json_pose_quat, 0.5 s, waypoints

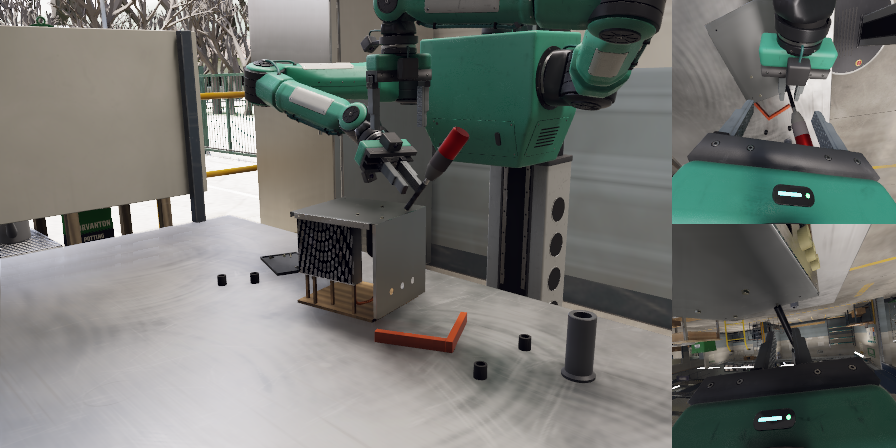R 495 113 234, 20 84 -50, -98 22 -4, 24. L 505 96 354, 0 -1 -100, -94 33 0, 86. Camera 1343 864 438, -64 -73 -24, -75 67 -3
{"right": {"position": [0.495, 0.113, 0.234], "rotation": [0.398, -0.551, 0.670, 0.298], "gripper": 0.024}, "left": {"position": [0.505, 0.096, 0.354], "rotation": [0.004, 0.578, -0.816, 0.001], "gripper": 0.086}}

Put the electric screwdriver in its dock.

{"right": {"position": [0.499, 0.112, 0.234], "rotation": [0.450, -0.422, 0.755, 0.220]}, "left": {"position": [0.504, 0.097, 0.353]}}
